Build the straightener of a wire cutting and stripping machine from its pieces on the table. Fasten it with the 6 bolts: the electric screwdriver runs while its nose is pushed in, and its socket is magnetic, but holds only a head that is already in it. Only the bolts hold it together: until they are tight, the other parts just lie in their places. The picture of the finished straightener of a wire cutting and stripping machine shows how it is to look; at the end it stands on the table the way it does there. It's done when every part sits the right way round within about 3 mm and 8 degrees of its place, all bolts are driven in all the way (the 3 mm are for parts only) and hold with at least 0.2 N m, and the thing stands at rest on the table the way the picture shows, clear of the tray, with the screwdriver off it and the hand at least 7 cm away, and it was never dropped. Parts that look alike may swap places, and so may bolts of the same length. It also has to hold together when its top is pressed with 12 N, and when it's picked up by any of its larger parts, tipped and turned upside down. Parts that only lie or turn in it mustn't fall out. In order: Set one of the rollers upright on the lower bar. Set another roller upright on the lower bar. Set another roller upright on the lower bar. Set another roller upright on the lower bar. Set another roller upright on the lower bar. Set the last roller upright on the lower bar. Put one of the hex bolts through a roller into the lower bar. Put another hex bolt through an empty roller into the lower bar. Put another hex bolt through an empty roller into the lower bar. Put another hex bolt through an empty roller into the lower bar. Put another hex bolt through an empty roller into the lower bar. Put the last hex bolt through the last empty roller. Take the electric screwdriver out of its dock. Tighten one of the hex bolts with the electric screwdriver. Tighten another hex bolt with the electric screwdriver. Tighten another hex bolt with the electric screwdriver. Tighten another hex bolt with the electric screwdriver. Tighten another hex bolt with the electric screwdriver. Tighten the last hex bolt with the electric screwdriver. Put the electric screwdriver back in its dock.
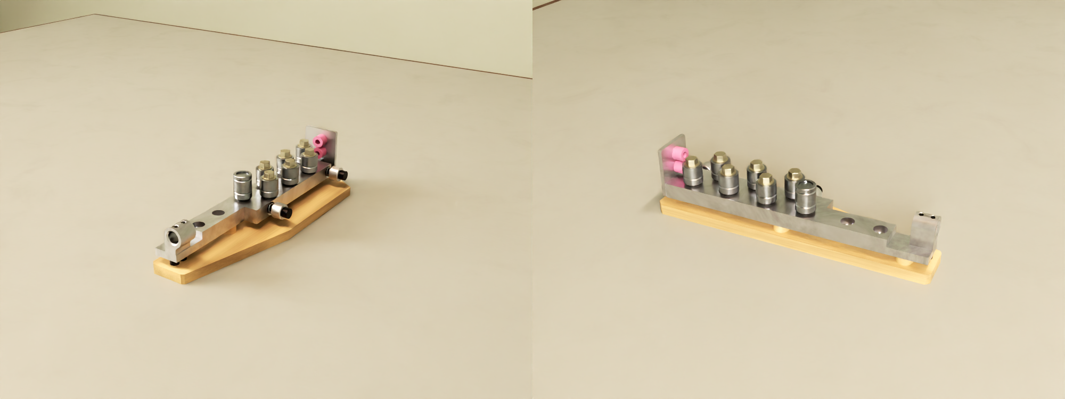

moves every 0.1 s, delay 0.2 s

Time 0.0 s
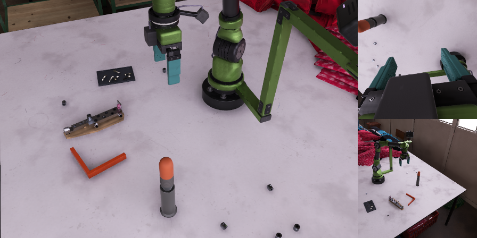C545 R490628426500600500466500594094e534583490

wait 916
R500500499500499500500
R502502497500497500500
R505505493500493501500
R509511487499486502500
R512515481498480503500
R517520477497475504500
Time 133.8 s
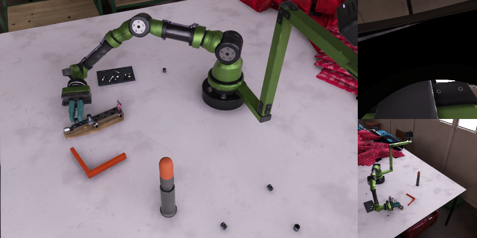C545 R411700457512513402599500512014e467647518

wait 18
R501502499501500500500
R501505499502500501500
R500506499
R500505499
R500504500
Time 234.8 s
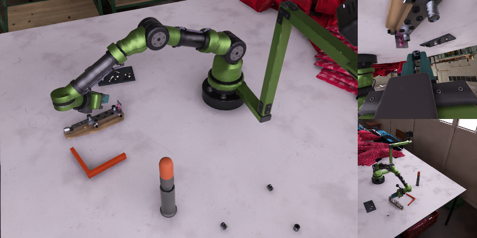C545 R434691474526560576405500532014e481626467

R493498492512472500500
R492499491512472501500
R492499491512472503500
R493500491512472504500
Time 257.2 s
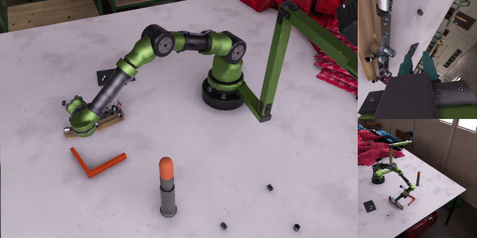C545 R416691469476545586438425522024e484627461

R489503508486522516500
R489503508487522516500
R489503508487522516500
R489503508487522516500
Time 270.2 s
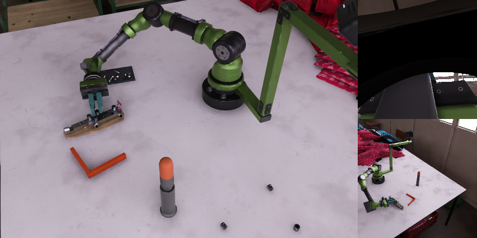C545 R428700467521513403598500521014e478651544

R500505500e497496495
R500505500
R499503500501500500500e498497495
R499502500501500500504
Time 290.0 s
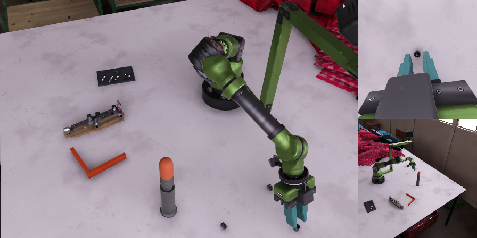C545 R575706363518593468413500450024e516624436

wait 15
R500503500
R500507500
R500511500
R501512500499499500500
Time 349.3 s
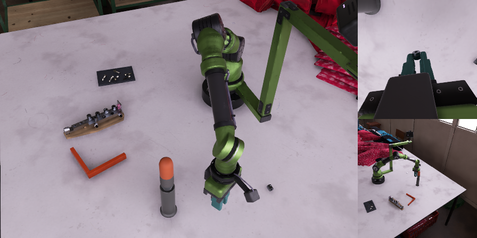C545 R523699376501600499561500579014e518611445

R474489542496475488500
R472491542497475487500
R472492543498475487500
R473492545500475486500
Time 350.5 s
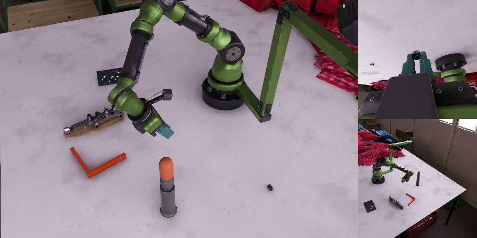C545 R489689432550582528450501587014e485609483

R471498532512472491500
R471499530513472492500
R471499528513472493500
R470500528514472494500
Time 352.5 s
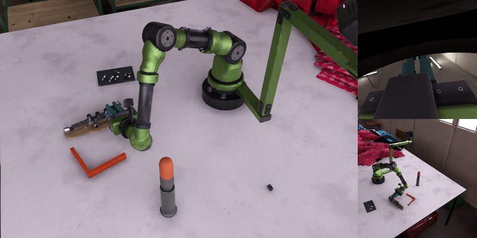C545 R439700472447514584415500447014e485624461

R500500500
hold
hold
hold
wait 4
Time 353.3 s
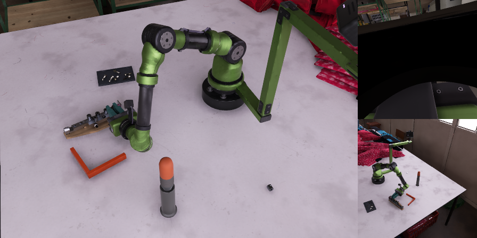C545 R439701472447514584415500447014e485625460

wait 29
R499502499501500500500
R499504499
R500505499501500500500
R500504500
R500503500
R500502500500500500504
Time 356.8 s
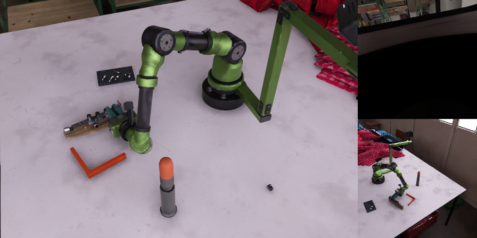C545 R439702472447513584415501447014e485627459

hold
hold
R500501500500500500500
hold
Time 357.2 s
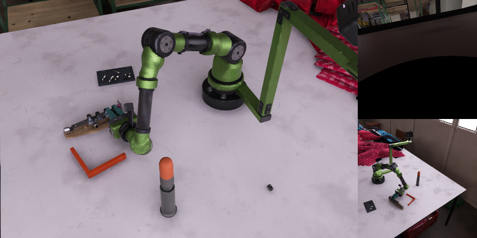C545 R439703472447512584415501447014e485628459

hold
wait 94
R501498499
R502495498
R503490496e503493502
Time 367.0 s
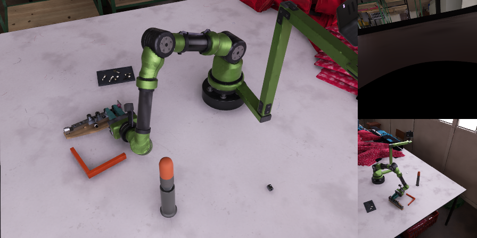C545 R439703472447512584415501447018e485628459

R503486493
R505486489500496500500
R506489483500492500500
R509492474500486500500
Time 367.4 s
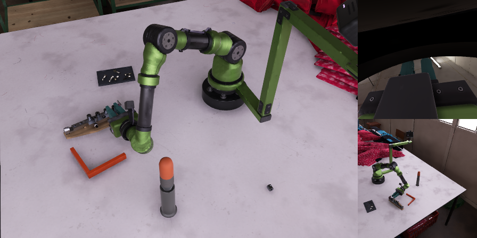C545 R440698470447513584416501446018e486625459

R512495465500481500500e515491491
R516495460500477500500
R519495458500475500505
R523495458500474500500e519490490
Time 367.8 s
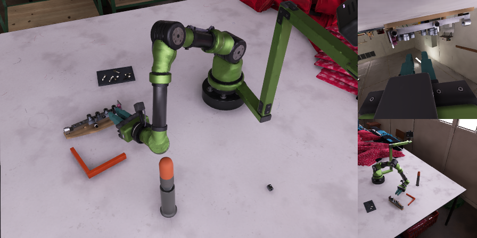C545 R445695457429513569431501428018e492620456

R525497458500474500500
R527498458500474500500
R529499459500474500500
R531499461500474500500
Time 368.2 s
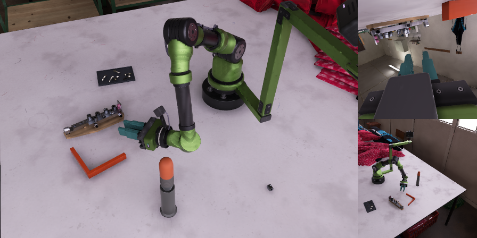C545 R454693438408513536464501407023e500616452

R534500464500474500500e528492489
R536501465500474500500e536492488
R537501466500474500500e535493490
R539502468500474499500
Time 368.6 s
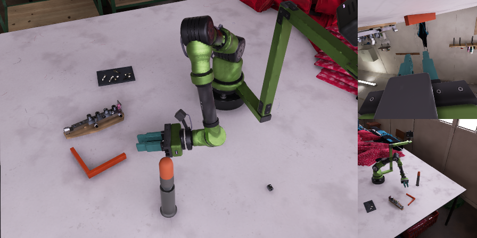C545 R470693419401513492508501400023e515612445

R540502470500474497500e513494501
R541502473503475492500
R542502475507476488500
R541502478510476486500
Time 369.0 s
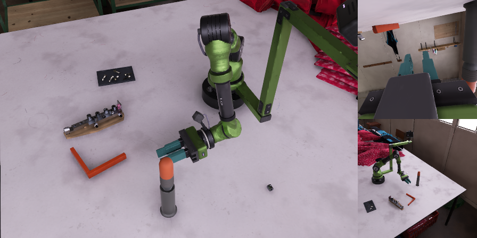C545 R485694407410516459541500409023e522610444

R539503481512477485500
R538503485515478485500
R539503487516479486500
R540504488517479487500
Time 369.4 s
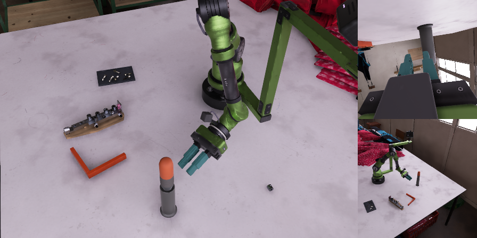C545 R503695397435541436570500429023e521600455

R541505489519478488500
R540505491519478490500
R539504493518479492500e506494509
R535503495517482494500
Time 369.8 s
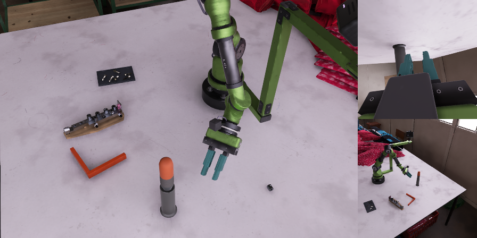C545 R520696392466568435589501455023e522592467

R532503496515484495500e502501498
R529503497513485496500e489506493
R530505499514485498500e476513488
R533506502517483499500
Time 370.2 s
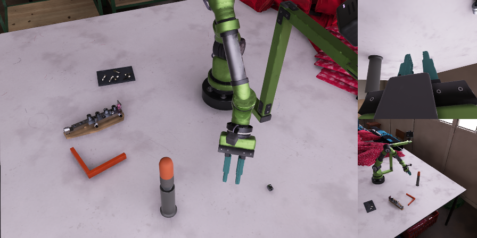C545 R535698390489584447598500480023e524591469

R537507504518480499500
R542508505517478500500
R542508506513478502500
R535508507508482502500
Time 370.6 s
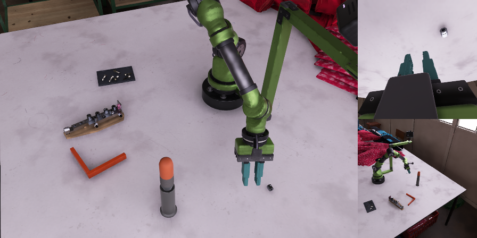C545 R550700390502595468600500506023e515598462

R524509505504487501500
R514510502501492500500
R506510501
R502508501500499500500
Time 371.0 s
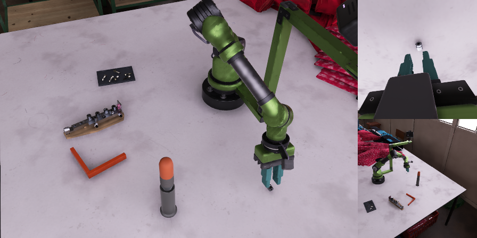C545 R564704392506598480595500530023e516605452

R500506500
hold
hold
hold
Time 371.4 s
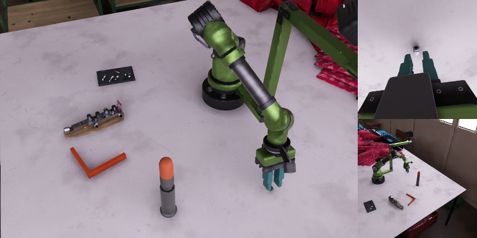C545 R564707392507598480595500532023e516606450

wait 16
R500501500
R501505500
R501509500
R499511500
R498511500
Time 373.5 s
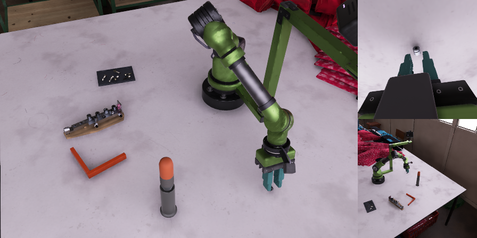C545 R565708392507598480595500532023e517607449

R500508500
R500504500
hold
hold
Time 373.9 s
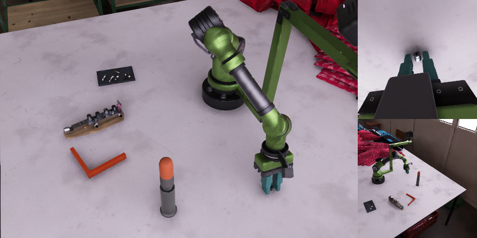C545 R564712392507598480595500532023e517609447

R500500500500500500497
hold
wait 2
R500500500500500500497
hold
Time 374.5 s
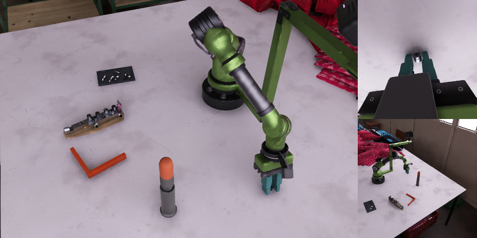C545 R564713392507598480595500532020e517609447

R500500500500500500497
hold
R500500500500500500497
hold
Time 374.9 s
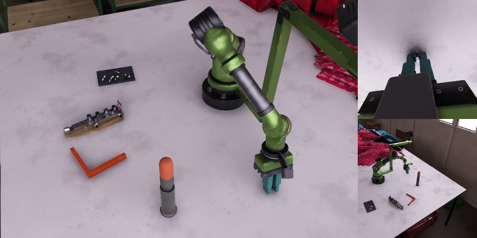C545 R564713392507598480595500532015e517609447

hold
hold
hold
hold
R500500500500500500497
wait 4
R500499500
R500497500
R500493500
R500489500
R497486499500502500500
R491485499500506500500
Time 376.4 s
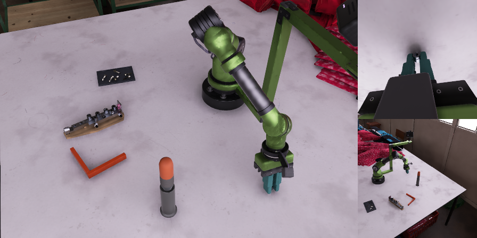C545 R564711392507598480595500532014e517608448

R484487500500512500500
R475489502500519500500
R468491503500524500500
R464492503500527500500
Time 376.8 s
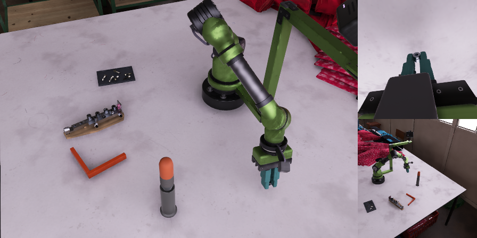C545 R561705392505598479597500522014e516605452

R462493503500529500500
R461494504500530500500
R461496505500530501500e497494511
R462499504500530500500
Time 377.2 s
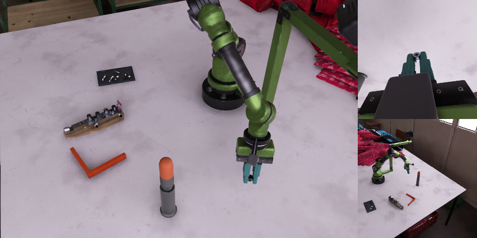C545 R546701394497598479599499483014e515599459

R462500503500530500500
R462501502500531500500
R462502502501531500500
R461504502500530500500
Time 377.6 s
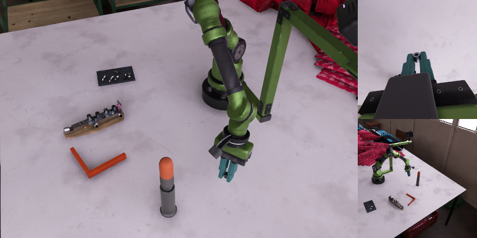C545 R529700396488598483581499441014e514597464

R461506502500529501500
R461508503500529501500
R463510504500527500500
R469510504500522500500
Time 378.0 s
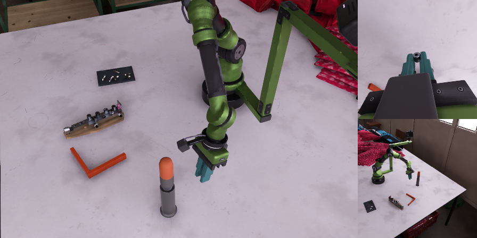C545 R512702397482598490546500411014e512598463

R477509503500517500500
R487510502500510500500
R494511501500504501500
R499509500500501501500
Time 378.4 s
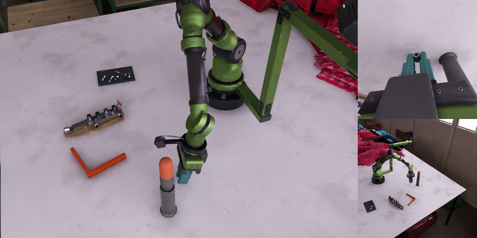C545 R498706399480598497513500401014e508602461

R500506500
hold
hold
hold
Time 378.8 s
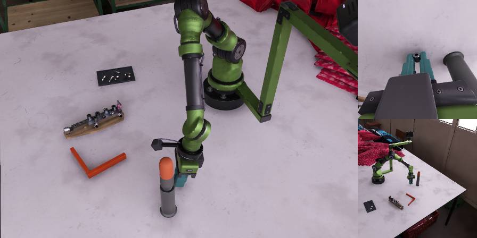C545 R497710399479598498509500400014e507603459

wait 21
R500502500500500499500
R500503500
R500504500
R500505500
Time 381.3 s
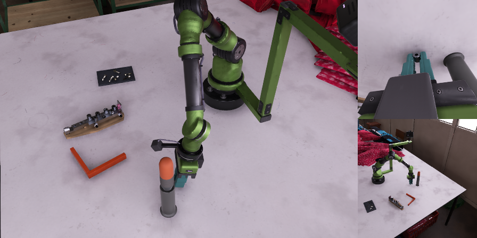C545 R497711399480598498509500400014e507604459

R500504500
R500503500500500500510
hold
hold
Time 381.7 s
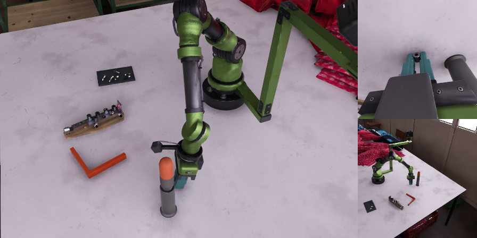C545 R497713399480598498509500400014e506605458

hold
hold
hold
hold
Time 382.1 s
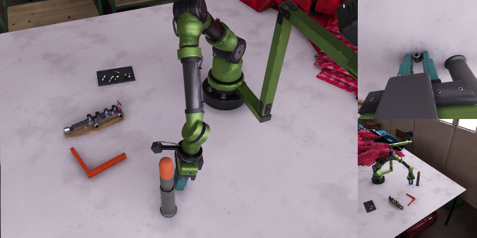C545 R497713399480598498509500400024e506605458

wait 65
R500499500
R500497500
R500495499
R500493499501500499500
R500490500501500498500
R499489500500500495500
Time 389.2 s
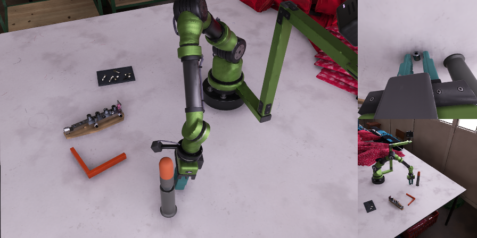C545 R497711399480598498509500400024e507604459

R499491500500500491500
R499491500501500486500
R499491500502501483500
R499493500502501484500
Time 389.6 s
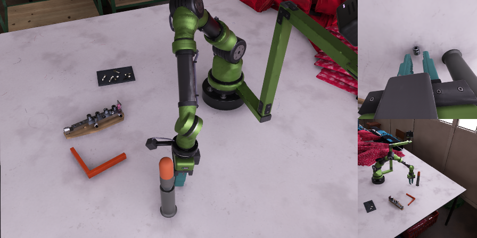C545 R497707399490599499509500400024e504604462

R499496500501500487500
R499502500501500492500
R500507500501500496500
R501508500
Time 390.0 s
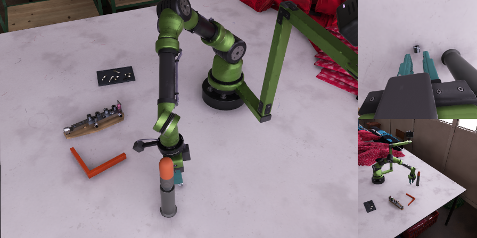C545 R496705399513599501508500400024e495609465

R500507500
R500504500
hold
hold
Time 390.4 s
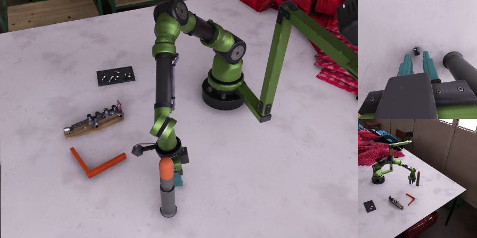C545 R496707399514599501508500400024e494610465

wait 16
R500502500
R499505500
R499508500
R499510500
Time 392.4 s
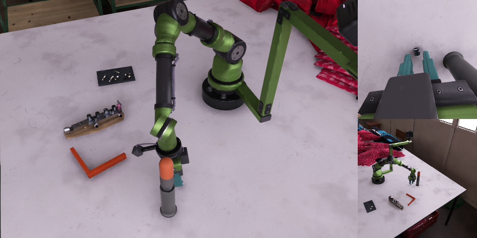C545 R496708399514599501508500400024e494610464

R500510500500499500500
R501508500
R500504500
R500502501
